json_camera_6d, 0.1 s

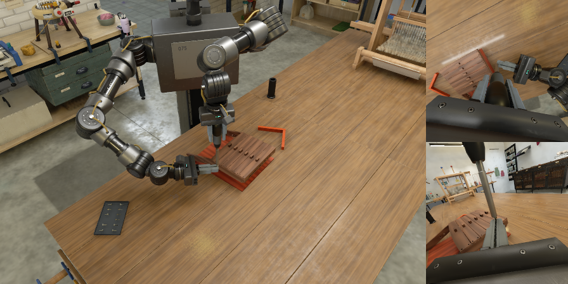R 7 99 1217, 98 -7 17, 17 65 -74, 2. L 14 -18 1116, 2 74 67, -98 13 -11, 35. Base. Camera 1008, -3 -75 -66
{"right": {"position": [0.007, 0.099, 1.217], "rotation": [0.058, -0.753, -0.655, 0.175, 0.654, -0.736], "gripper": 0.002}, "left": {"position": [0.014, -0.018, 1.116], "rotation": [0.172, 0.655, -0.736, -0.985, 0.130, -0.114], "gripper": 0.035}, "base": [0.000, 0.000, 0.000]}

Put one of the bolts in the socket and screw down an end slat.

{"right": {"position": [0.007, 0.098, 1.216], "rotation": [0.056, -0.754, -0.654, 0.175, 0.653, -0.737], "gripper": 0.000}, "left": {"position": [0.015, -0.015, 1.118], "rotation": [0.171, 0.654, -0.737, -0.985, 0.130, -0.114], "gripper": 0.025}, "base": [0.000, 0.000, 0.001]}
